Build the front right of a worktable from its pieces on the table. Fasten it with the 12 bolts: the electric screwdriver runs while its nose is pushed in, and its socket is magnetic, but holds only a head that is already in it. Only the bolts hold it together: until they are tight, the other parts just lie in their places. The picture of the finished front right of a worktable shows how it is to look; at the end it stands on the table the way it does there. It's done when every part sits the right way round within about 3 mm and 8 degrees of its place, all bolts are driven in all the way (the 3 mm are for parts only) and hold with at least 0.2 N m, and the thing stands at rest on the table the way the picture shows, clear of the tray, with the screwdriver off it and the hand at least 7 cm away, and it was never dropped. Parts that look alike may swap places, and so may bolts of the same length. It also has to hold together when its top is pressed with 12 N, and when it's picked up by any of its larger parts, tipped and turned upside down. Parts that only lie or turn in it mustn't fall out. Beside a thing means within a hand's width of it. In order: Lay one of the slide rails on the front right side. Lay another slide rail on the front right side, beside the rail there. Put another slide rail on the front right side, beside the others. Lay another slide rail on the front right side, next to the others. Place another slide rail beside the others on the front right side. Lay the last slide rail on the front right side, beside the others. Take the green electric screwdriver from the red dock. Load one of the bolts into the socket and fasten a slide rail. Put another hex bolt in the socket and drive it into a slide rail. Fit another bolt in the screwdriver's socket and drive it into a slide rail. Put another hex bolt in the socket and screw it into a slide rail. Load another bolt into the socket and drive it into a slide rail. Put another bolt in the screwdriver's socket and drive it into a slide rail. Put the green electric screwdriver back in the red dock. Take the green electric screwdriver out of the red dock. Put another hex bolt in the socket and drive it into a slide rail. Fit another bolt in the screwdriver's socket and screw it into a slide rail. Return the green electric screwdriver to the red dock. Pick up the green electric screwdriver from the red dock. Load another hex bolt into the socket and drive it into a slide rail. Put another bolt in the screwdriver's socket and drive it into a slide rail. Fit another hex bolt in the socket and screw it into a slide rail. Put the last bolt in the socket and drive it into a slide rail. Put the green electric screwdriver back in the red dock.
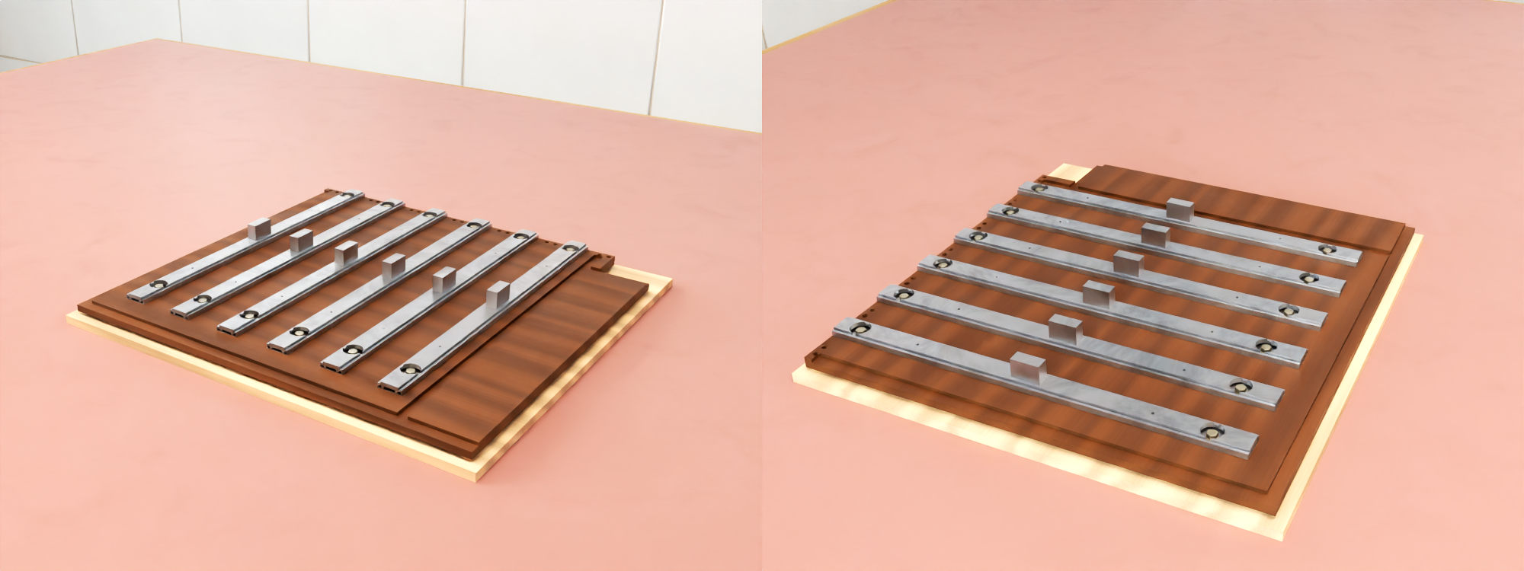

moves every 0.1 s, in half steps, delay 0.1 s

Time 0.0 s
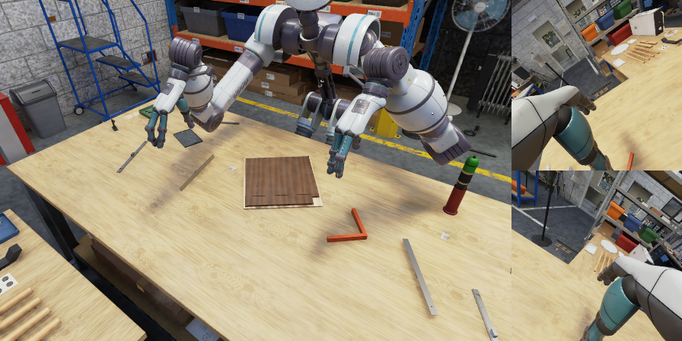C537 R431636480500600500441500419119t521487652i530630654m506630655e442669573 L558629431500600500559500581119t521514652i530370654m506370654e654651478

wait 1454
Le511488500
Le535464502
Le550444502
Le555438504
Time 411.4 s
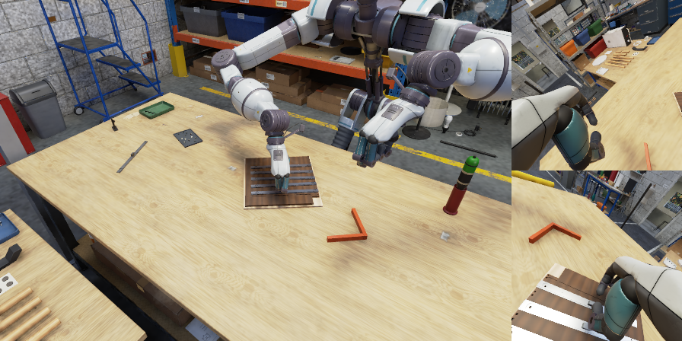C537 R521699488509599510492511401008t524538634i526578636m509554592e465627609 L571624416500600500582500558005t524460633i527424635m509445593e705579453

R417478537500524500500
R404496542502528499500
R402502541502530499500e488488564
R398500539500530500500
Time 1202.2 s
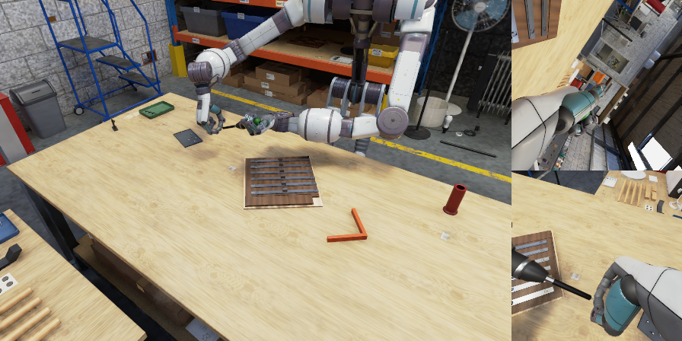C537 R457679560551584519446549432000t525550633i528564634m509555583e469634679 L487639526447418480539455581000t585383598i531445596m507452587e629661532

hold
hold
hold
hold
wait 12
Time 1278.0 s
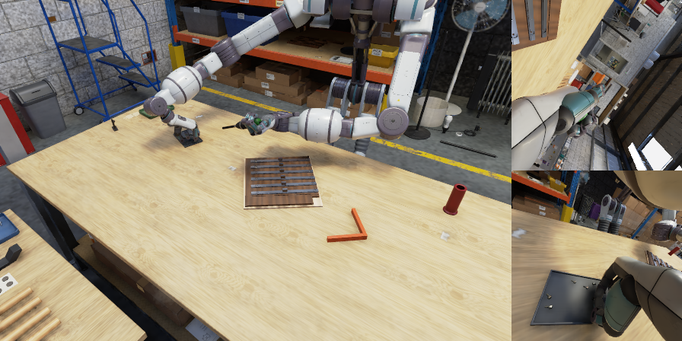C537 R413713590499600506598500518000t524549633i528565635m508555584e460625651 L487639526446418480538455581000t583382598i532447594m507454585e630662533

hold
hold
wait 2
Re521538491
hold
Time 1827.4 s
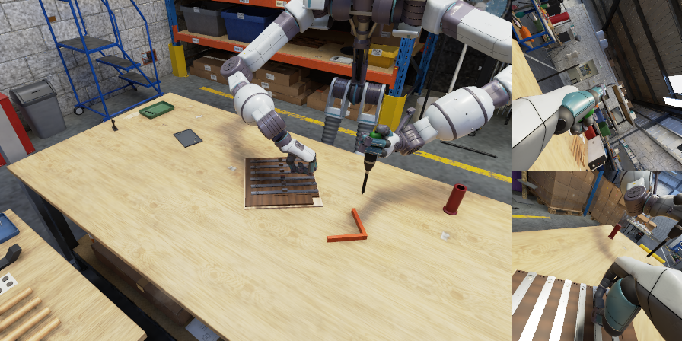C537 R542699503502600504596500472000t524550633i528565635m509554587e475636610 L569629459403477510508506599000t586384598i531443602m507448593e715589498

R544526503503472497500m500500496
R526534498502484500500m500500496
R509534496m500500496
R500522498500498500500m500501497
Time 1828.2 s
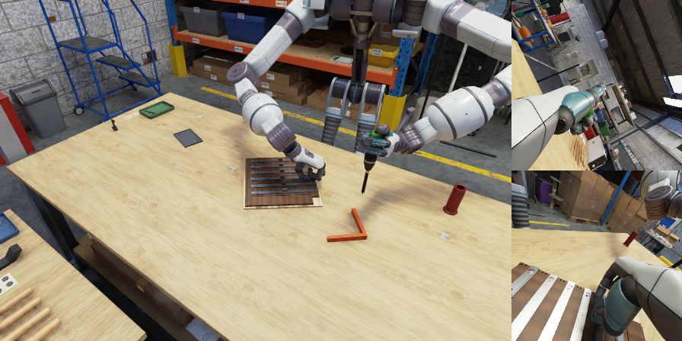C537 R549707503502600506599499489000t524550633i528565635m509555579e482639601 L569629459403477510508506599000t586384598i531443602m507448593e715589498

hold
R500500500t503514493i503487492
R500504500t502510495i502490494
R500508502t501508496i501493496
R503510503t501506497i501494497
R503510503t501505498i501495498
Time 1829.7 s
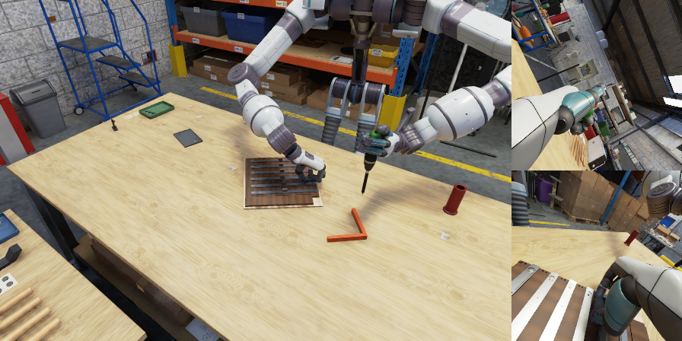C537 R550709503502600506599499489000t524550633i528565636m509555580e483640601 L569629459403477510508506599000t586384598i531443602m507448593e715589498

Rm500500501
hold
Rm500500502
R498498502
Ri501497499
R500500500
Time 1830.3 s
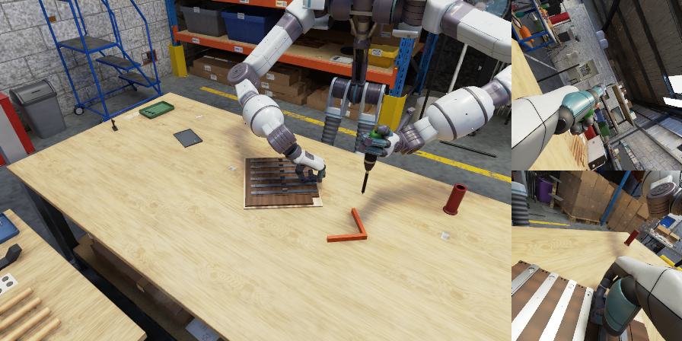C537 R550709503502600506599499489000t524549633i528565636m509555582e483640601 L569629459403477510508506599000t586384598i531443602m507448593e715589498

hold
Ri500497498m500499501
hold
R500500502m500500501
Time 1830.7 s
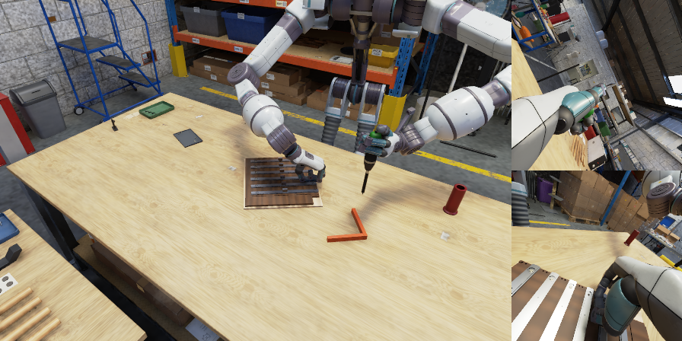C537 R550709503502600506599499489000t524549633i528565636m509555582e483640601 L569629459403477510508506599000t586384598i531443602m507448593e715589498

R499500504
R499500504
R499500506
hold
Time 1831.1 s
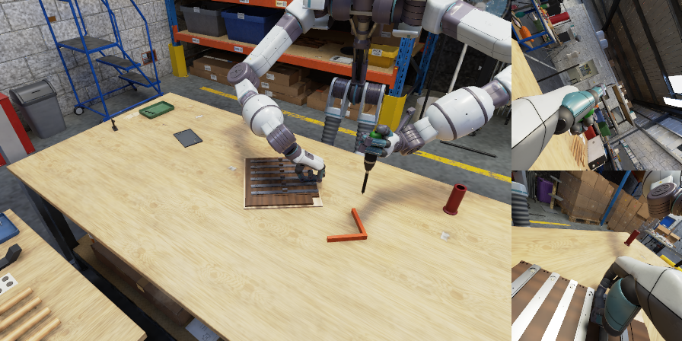C537 R549709504502600506599499489000t524549633i528565636m509555583e483640602 L569629459403477510508506599000t586384598i531443602m507448593e715589498

hold
hold
hold
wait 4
R502498502
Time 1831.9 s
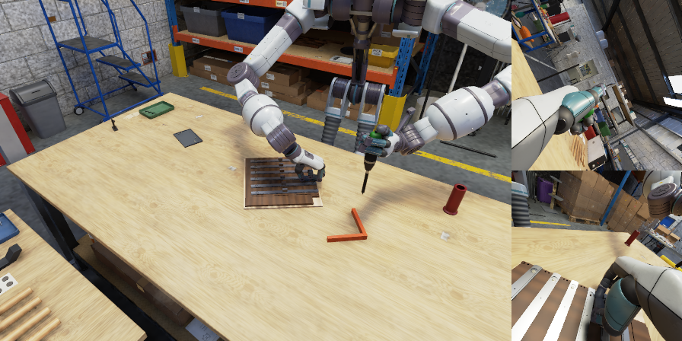C537 R549709504502600506599499489000t524549633i528565636m509555583e482640602 L569629459403477510508506599000t586384598i531443602m507448593e715589498

hold
hold
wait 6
R498500502
R499498504
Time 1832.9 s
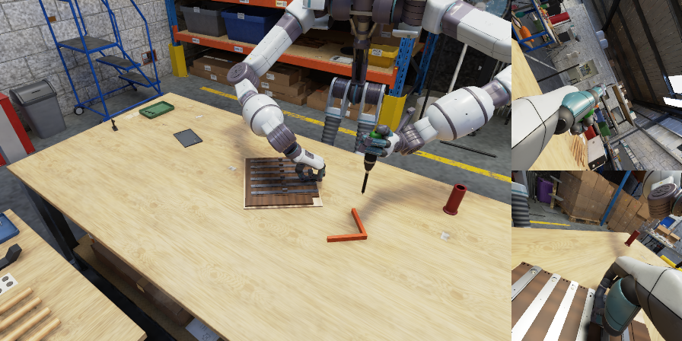C537 R550709504502600506599499489000t524549633i528565636m509555583e482640602 L569629459403477510508506599000t586384598i531443602m507448593e715589498

hold
R501500504
hold
hold
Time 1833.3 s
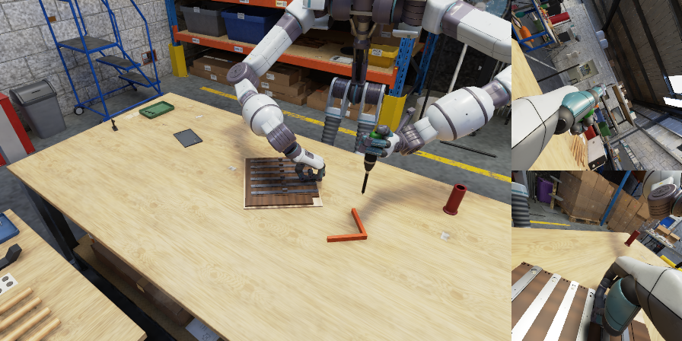C537 R550709504502600506599499488000t524550633i528566636m509555583e482640603 L569629459403477510508506599000t586384598i531443602m507448593e715589498

hold
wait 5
R499500506
hold
R500500508
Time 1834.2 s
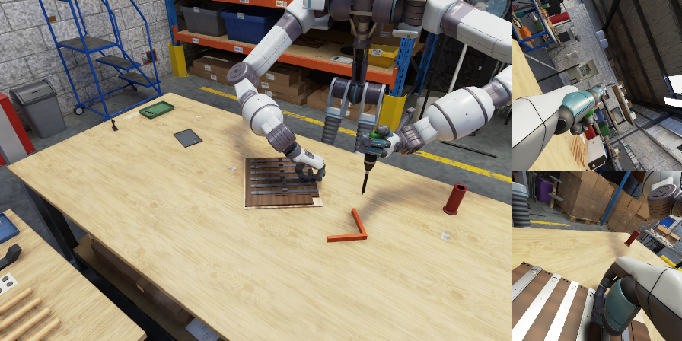C537 R550709505502600506599499488000t524550633i528565636m509555583e482640603 L569629459403477510508506599000t586384598i531442601m507448593e715589498

Li500501497
Lt494497500m501500495
R499502506 Lt492496499i500501497
Lt492496499i500501497
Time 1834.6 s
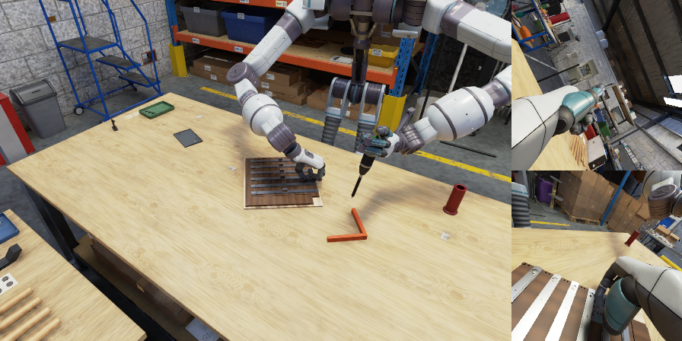C537 R550709505502600506599499488000t524551633i528565636m509555584e482640603 L569629459403477510508506599000t582382598i531443597m507448590e715589498

Lt493497499m500500497
Lt495498499i500501497m500500497
Lm500500497
Lt497499499m500500497
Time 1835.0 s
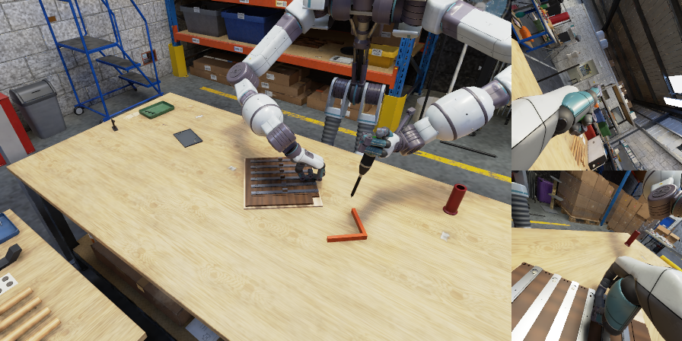C537 R550709505502600506599499488000t524551633i528565636m509555584e482640603 L569629459403477510508506599000t573378597i531445595m507450589e715589498

Li501501497m500500497
Lm500500497
R500502502t501506497i502493496 Lm500500497
R500502498t502511494i503488493 Li500501497m500500497
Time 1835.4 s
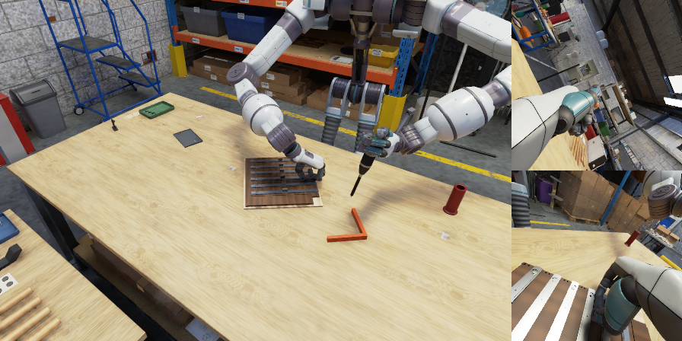C537 R550709505502600506599499488000t524551632i528565636m509555584e482640603 L569629459403477510508506599000t571377596i532446593m507451588e715589498

R499494494t502514492i503485491m500500498 Lm500500496
R499482494t502511494i503489493m500500497
R499470496t502508496i502492495m500500498 Li500501497
R500466500t501507497i501493496m500500501 Lm500500496
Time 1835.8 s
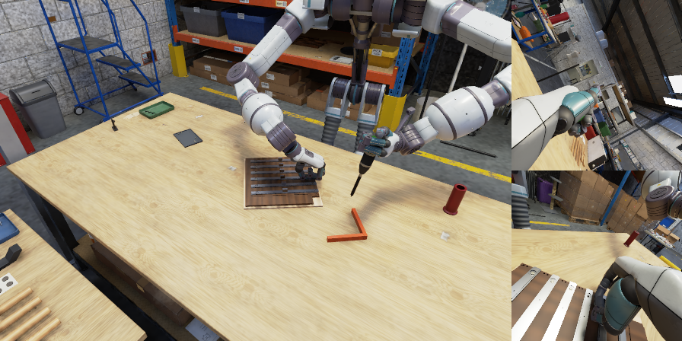C537 R549707504502600506599499489000t524552633i528564635m509555581e482640602 L569629459403477510508506599000t571377596i532447592m507452587e715589498

R500464502t501508496
R498468502 Li500500497
R498482500t501507497i501494496m500500501 Li500500497m500499496
R500494500
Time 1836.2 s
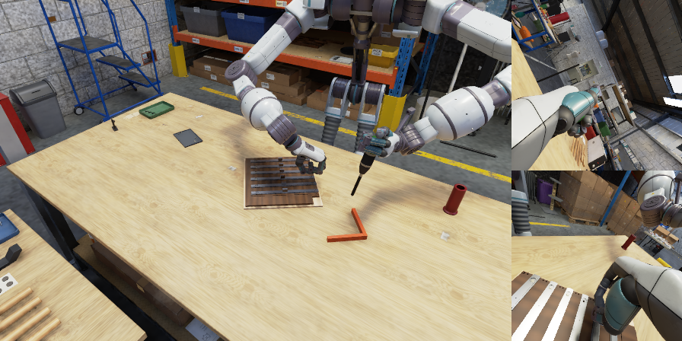C537 R549700504502600506599499489000t524552633i528564635m509555583e480637602 L569629459403477510508506599000t571377596i532448592m507453585e715589498

Li500500497
Rm500500501 Lm500499496
Li500500497
hold
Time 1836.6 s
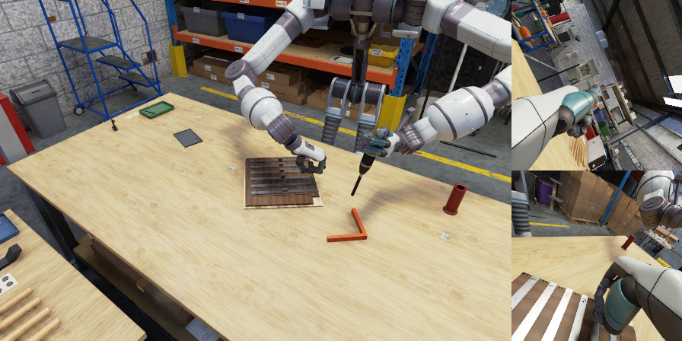C537 R549699504502600506599499489000t524552633i528564635m509555584e480637602 L569629459403477510508506599000t571377596i532449591m507453585e715589498

Li500500497
hold
R496500501500504500500t501505497i501494496 L495502507500502498500i500500497
R485498499500510500500t500500498i500500498m500500503 L489506523500504498500
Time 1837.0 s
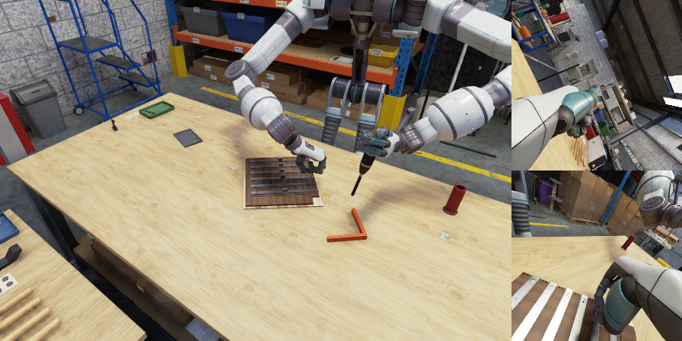C537 R549699504502600506599499488000t524552633i528564635m509555584e480637602 L569629459403477510509506599000t571377596i531449591m507453584e715589498

R473496498498516500500t500494500i499506500 L478512542500508498500i500500497
R463496498498522502500t500491501i499509500m500498506 L466518559500510500500
R455500500498528502500m500499505e474490539 L458524571500514500500e469518488
R451500499496534501500m500499504 L455526582500516498500m500499496
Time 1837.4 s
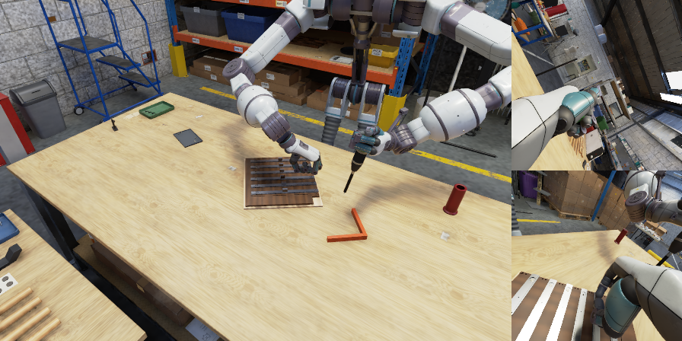C537 R543699504502600506597500475000t524546633i527571635m509554589e478637606 L563633469404476516515506599000t571377596i531449590m507454584e713591497

R448500497496536501500m499501503 L456528588500516498500i500500497e462520488
R450500497496536501500 L453530592500516498500
R448500497497536503500 L450528591500518498500
R448498497497536503500 L452528587500518498500i500500497m501499496e452526488
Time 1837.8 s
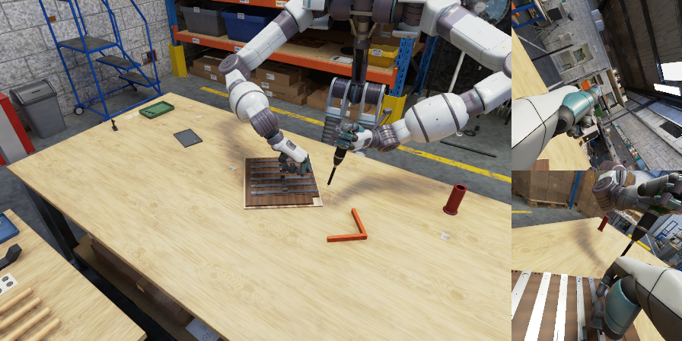C537 R532699503502600503587500450000t524543633i527573635m508554592e472635615 L553639488406477527526505596000t571377596i531450590m507454584e705596495

R446496496496536501500 L455528582500518498500
R445496494496536501500 L457526583500518498500e449524491
R448498495497536503500 L457524583500516498500i500500497m500499496
R454498496497532503500 L459524581500516498500e447526493
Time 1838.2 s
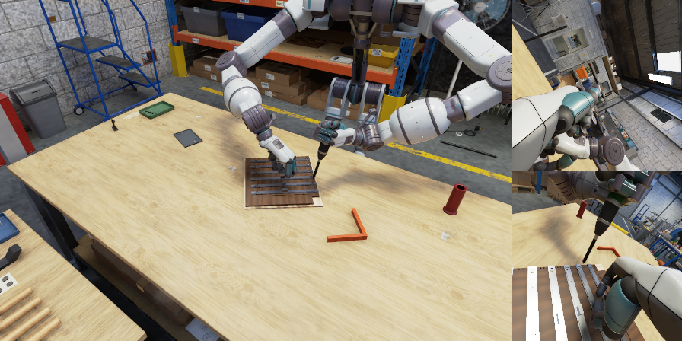C537 R520698501502600501570500429001t524543633i527574635m508554593e468634624 L544645507411477538538505592000t571377596i531450589m507455583e694602492

R462498496498526502500 L466524567500514498500i500500497
R470496496498522502500 L480526541i500500497m500499496
R481498498498514500500 L492522518498504498500
R492500502498506500500 Li500500496
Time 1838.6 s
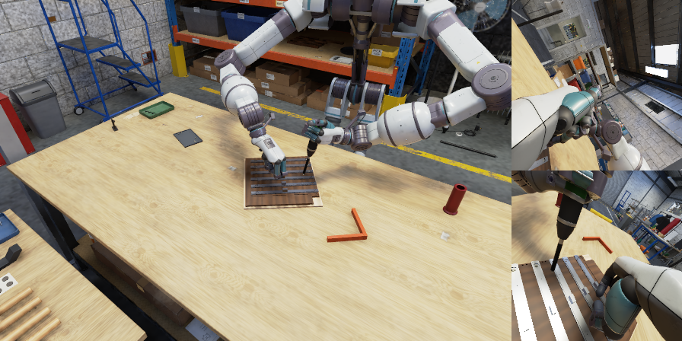C537 R512698501501600500555500417001t524543633i527574635m508554593e467633629 L538651519414477545545505589000t571377596i531451589m507455582e685608492

hold
Lm500498496
hold
hold
hold
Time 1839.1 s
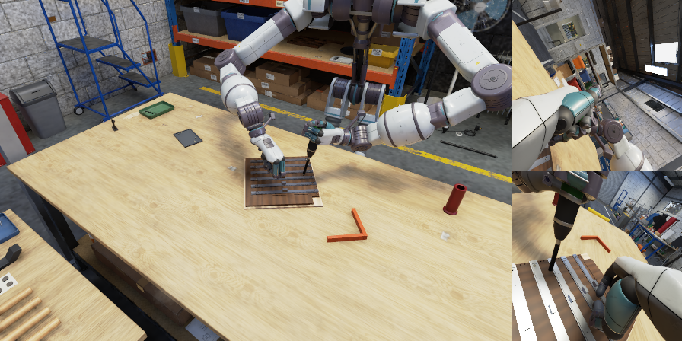C537 R512698501500600499554499416001t524543633i527574635m508554593e466633630 L538651520414478546546505589000t571377596i531452588m507456582e685609492

hold
hold
hold
hold
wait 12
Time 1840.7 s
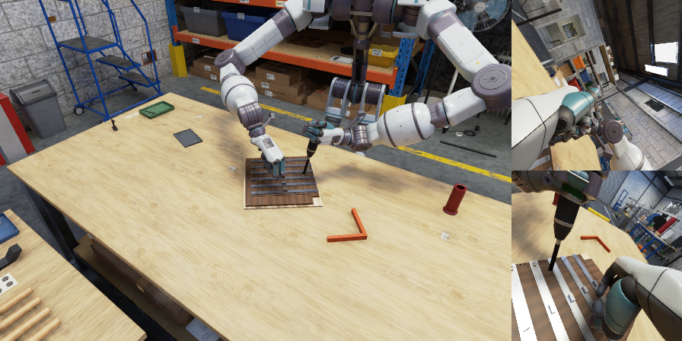C537 R512698501500600499555499416001t524543633i527574635m508554593e466633630 L538651520414478546546505589000t571377596i531452588m507456582e685609492

hold
hold
hold
hold
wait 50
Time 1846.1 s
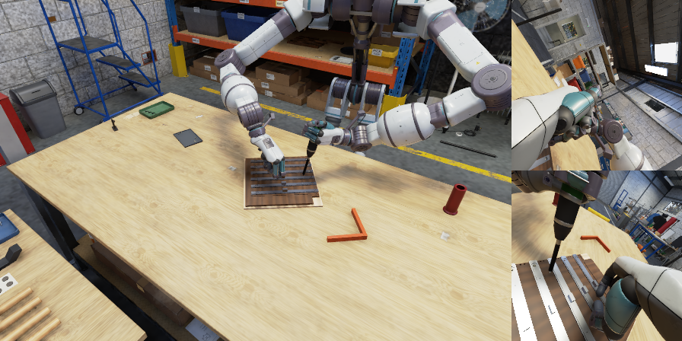C537 R512698501500600499555499416001t524543633i527574635m508554593e466633630 L538651520414478546546505589000t571377596i531452588m507456582e685609492

hold
hold
hold
hold
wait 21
